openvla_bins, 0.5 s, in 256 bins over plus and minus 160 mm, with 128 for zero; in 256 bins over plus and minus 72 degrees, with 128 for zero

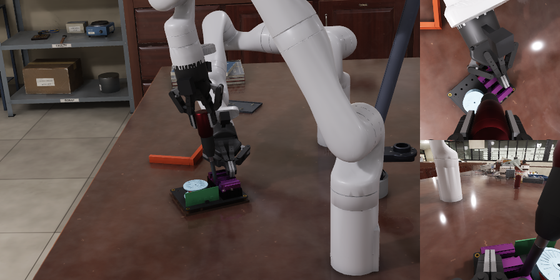R 51 69 1730, 15 62 -77, -99 9 -12, 0. L -17 -53 1668, 23 89 39, 91 -5 -40, 37. Camera 1524, -7 -93 -36

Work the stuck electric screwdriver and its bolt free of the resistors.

126 127 128 128 128 128 0 133 126 126 128 127 131 83
